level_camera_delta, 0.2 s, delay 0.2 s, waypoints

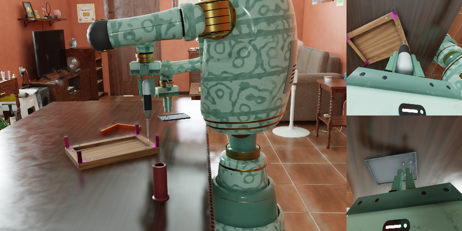R -40 436 1762, 1 100 -1, -93 0 -38, 8. L -107 261 1328, 0 100 3, 100 0 -8, 32. Base. Camera 483, -1 26 97, 100 3 0

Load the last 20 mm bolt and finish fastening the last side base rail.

R500500500500500500501 L500502500501501500490 B500500500
